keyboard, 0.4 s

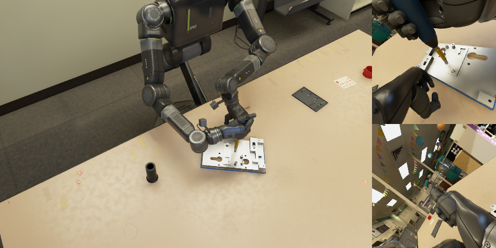R 236 846 763, 56 -14 82, 81 -13 -57, 0, tips 67 94 79, 21 44 81, 5 37 76, -11 33 72, -28 42 75. L 202 1018 814, -15 99 7, -77 -16 62, 5, tips 17 -32 107, 18 -62 108, 6 -44 74, -10 -41 66, -21 -39 59. Base. Camera 1057, 0 77 64, 100 0 0

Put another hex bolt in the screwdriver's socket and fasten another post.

R> d1 w1 L> x1
